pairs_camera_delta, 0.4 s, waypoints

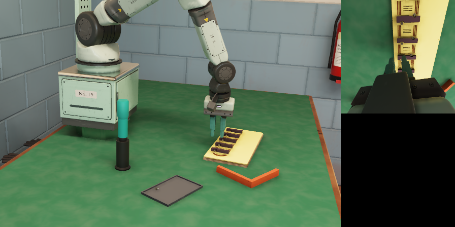R 158 64 1425, -1 90 43, 98 9 -18, 21. Camera 552, 4 -95 -31

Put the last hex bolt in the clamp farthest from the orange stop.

position x=-72 y=+30 z=-117 rotation rx=-2.1 ry=-24.0 rz=-7.7 grip=+8
